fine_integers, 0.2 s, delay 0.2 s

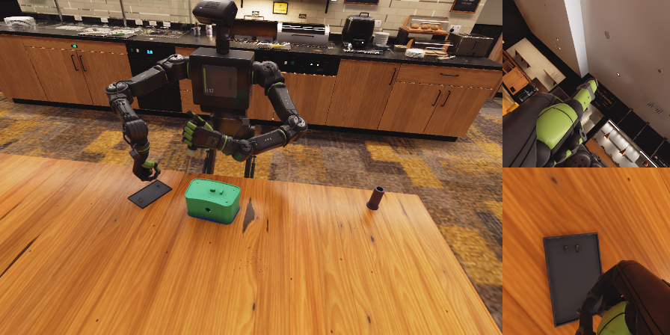R 530 -167 70, -23 55 -80, 21 -77 -60, 0, tips 18 39 107, 19 52 108, 7 43 71, -10 40 63, -21 40 57. L 517 -24 333, -45 -86 24, -87 35 -36, 0, tips 65 -95 80, 22 -40 75, 5 -36 73, -11 -35 73, -29 -46 78. Base. Camera 1303 288 748, -80 -8 -59, -13 99 5
53000,-16718,6958,-24838,-3625,2106,0,1768,3894,10651,1908,5171,10790,671,4317,7084,-958,4030,6282,-2115,3967,5657,51720,-2406,33329,5029,-13518,12366,0,6525,-9535,7993,2175,-3960,7516,511,-3590,7323,-1127,-3460,7280,-2863,-4617,7763,0,0,0

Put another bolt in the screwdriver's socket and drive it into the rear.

53123,-17638,8051,-19767,-8060,988,0,1822,4072,10602,1905,4995,10695,664,4313,7071,-965,4036,6335,-2058,3990,5703,45894,-9189,34936,2624,-13456,12663,0,6398,-9623,7995,2178,-4046,7102,509,-3830,6833,-1145,-3591,6890,-2867,-4589,7619,-4,16,1
